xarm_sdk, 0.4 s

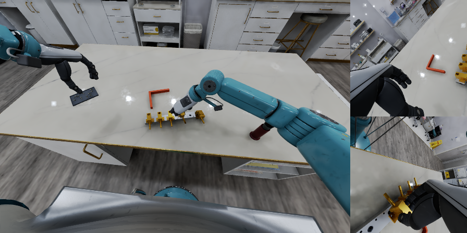R 508 13 82, 43 8 -90, -48 86 -15, 15, tips 17 32 124, 21 62 126, 5 61 125. L 453 339 273, 0 1 -100, -99 17 0, 60, tips 15 -9 125, 21 -85 126, 4 -84 126. Base. Camera 163 7 533, 57 6 -82, 10 -100 0
right.set_servo_cartesian([507.8, 12.9, 82.3, -170.3, 23.9, -146.7])
right.set_gripper_position(130)
right.move_thumb(16.5, 31.8, 124.2)
right.move_index(21.5, 61.6, 125.5)
right.move_middle(4.5, 61.3, 125.0)
left.set_servo_cartesian([452.7, 339.0, 273.0, 179.9, 0.3, -99.7])
left.set_gripper_position(530)
left.move_thumb(14.6, -9.4, 124.7)
left.move_index(20.9, -84.6, 125.8)
left.move_middle(4.3, -84.0, 125.5)
base.move(0.0, 0.0, 0.0)

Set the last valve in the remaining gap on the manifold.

right.set_servo_cartesian([517.0, 13.7, 81.5, -177.0, 13.4, -159.8])
right.set_gripper_position(4)
right.move_thumb(17.0, 46.6, 119.3)
right.move_index(20.0, 50.9, 122.5)
right.move_middle(4.6, 56.9, 123.1)
left.set_servo_cartesian([452.6, 339.1, 273.0, 179.9, 0.3, -99.7])
left.set_gripper_position(529)
left.move_thumb(14.9, -10.3, 124.7)
left.move_index(20.9, -84.8, 125.8)
left.move_middle(4.4, -84.2, 125.6)
base.move(-0.1, 0.2, 0.0)
